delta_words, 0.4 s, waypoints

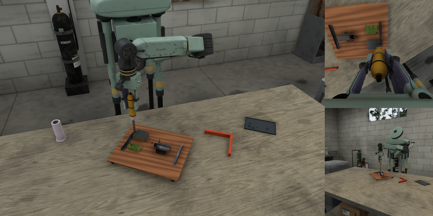R -138 576 834, 0 100 0, -91 0 40, 29. Base. Camera 779, -1 58 81, 100 1 0

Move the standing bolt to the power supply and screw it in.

R down 2 tipaway 0 close 29 B500500500
